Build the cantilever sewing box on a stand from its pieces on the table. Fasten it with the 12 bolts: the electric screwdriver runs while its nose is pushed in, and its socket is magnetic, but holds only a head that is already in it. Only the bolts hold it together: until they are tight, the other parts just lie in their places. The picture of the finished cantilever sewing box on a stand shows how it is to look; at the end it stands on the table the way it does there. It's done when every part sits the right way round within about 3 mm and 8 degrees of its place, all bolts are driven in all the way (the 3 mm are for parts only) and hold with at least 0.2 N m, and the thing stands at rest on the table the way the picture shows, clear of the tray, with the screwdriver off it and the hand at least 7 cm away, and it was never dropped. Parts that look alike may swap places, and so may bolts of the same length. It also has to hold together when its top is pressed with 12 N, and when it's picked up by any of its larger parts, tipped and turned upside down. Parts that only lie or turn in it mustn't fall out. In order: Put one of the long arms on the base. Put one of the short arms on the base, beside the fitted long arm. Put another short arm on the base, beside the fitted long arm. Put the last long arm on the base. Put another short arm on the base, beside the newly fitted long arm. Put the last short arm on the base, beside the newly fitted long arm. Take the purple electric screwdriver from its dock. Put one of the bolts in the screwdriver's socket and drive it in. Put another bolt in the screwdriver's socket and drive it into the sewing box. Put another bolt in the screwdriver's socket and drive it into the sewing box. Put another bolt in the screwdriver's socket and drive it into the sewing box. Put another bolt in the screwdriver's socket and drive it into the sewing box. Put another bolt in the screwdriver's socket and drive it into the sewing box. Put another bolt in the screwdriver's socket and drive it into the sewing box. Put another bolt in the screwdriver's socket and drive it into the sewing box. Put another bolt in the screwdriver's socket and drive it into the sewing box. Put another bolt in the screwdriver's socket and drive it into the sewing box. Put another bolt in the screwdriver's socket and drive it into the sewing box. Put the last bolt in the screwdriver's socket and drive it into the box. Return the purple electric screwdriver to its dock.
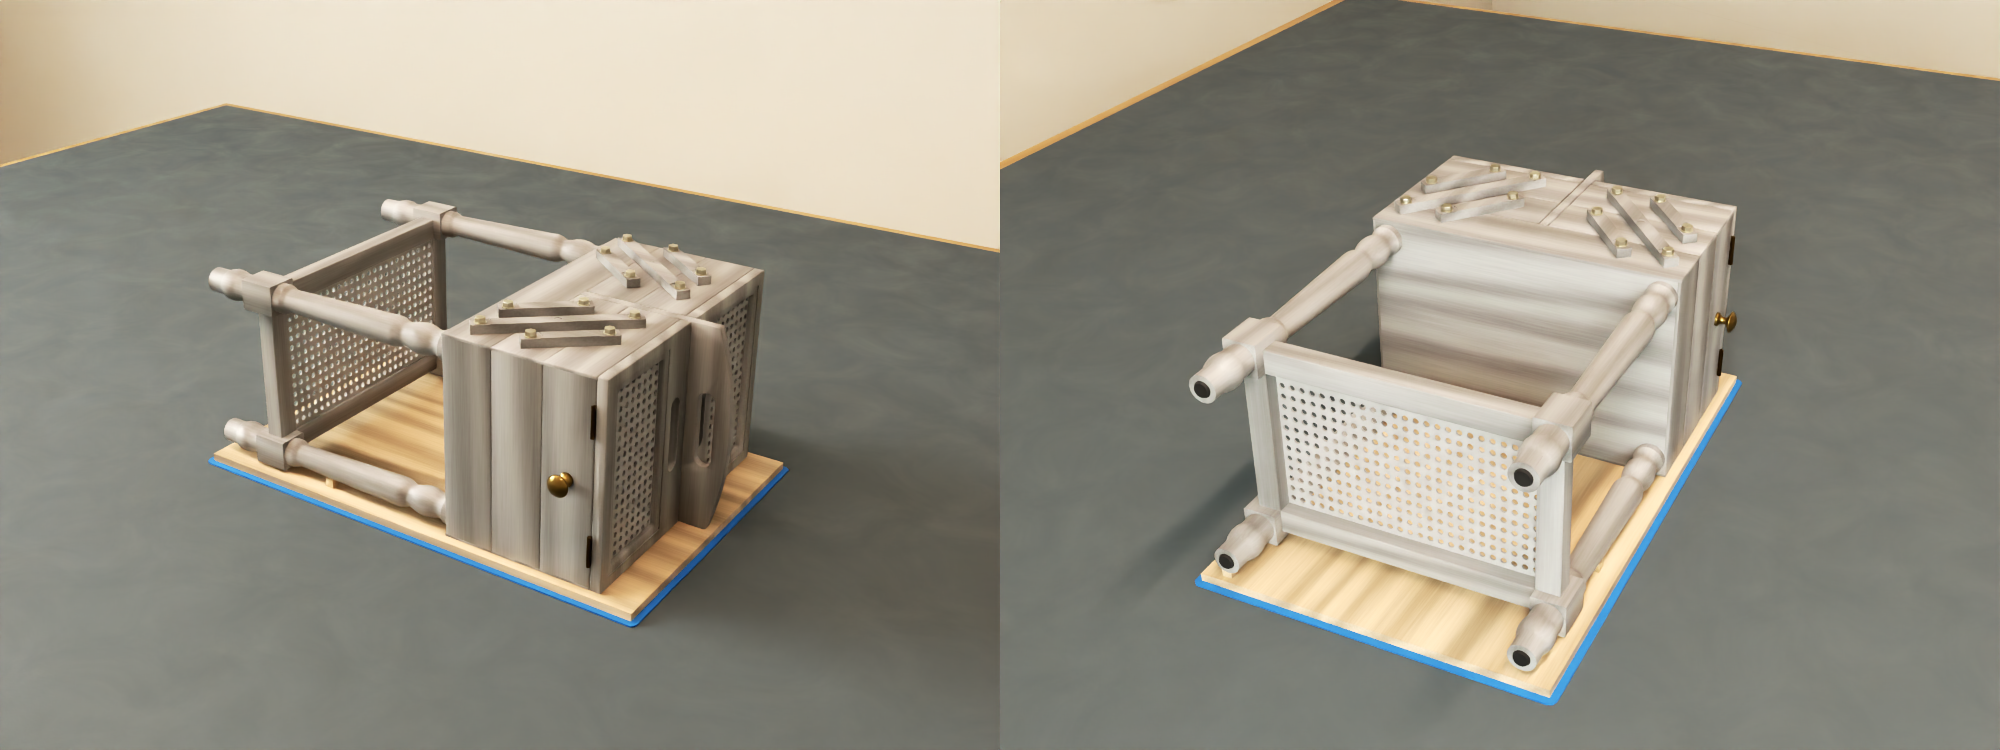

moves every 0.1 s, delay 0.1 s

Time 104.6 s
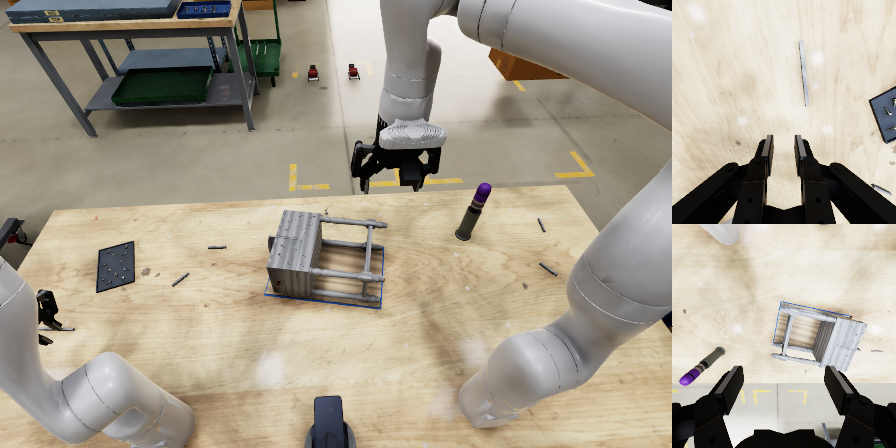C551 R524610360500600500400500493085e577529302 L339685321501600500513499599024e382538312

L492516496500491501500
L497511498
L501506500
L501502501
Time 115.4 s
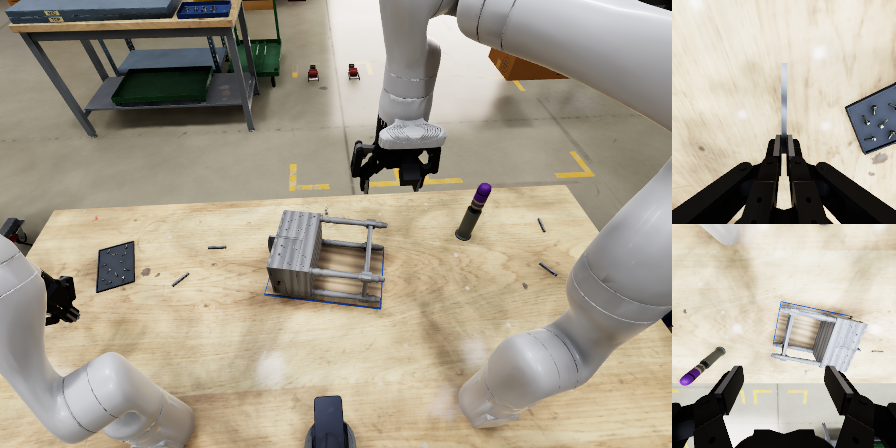C551 R524610360500600500400500493085e576529302 L344689336506600498519500598005e380544323

R499501500 L545480513499520490500
R495502501501501502500 L544480513500520490500
R490504503501502504460 L544481514500520490500
R483506505502504507460 L543482514501520490500
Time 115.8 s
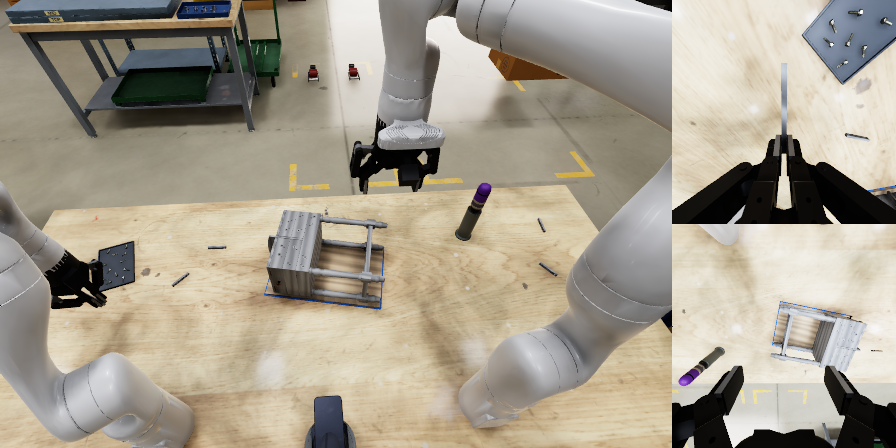C551 R523610360499600500400499494085e576529302 L363680341518598494546497589005e388539319

R475510507503506509460 L544482514502520489500
R466513509504507512500 L544481513503520489500
R460515511505508515460 L544479514503519489500
R458515511505508516480 L544479514503519489500
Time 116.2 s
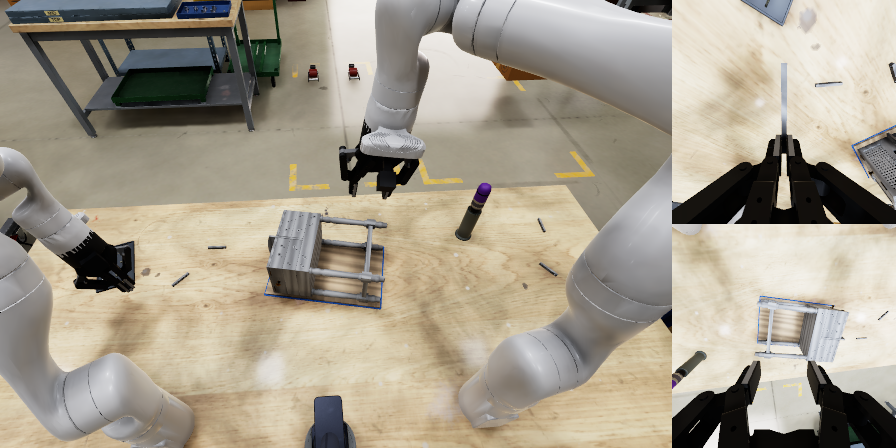C551 R513614363487599504401487501044e576529302 L381672347529595489569487571005e392537317

R458514511504508517500 L543480516504519489500
R458514510503508517500 L544480516505519488500
R459514510503508517500 L543480515505518488500
R460515509503508516500 L541482514505517488500
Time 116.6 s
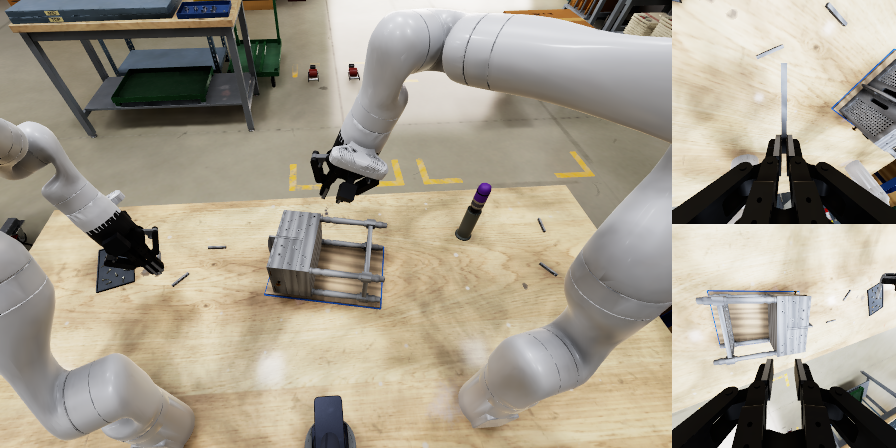C551 R495621368466593512407465512024e576529304 L399663353540591485583472548005e395536316

R462515509503507516500 L539483514506515489500
R463515509502507516500 L538483513506515489500
R464513510502506515500 L539483512506515489500
R466513509501505514500 L540483514507515488500
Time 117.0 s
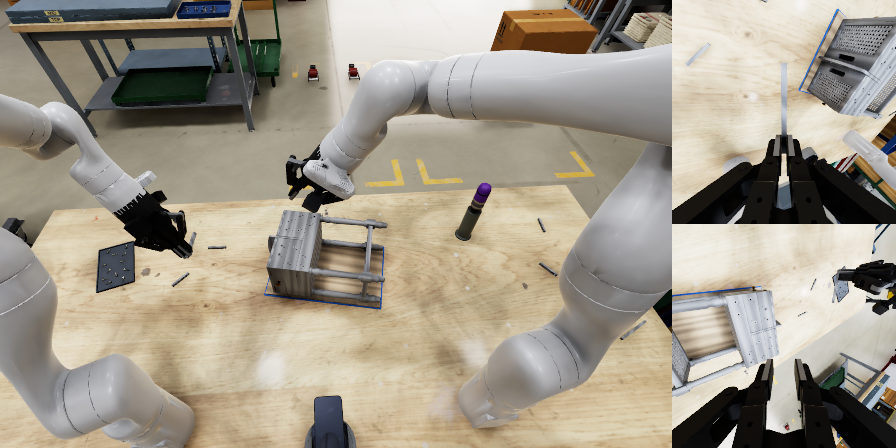C551 R479627372448583520419445520024e574530309 L416655359549585481586456524005e396536317

R469512507501505513500 L543482516507516488500
R478510505501505510500 L544481517508516487500
R485506503501503507500e498504513 L545481515509515487500
R492502502501501505500 L540483513509513488500
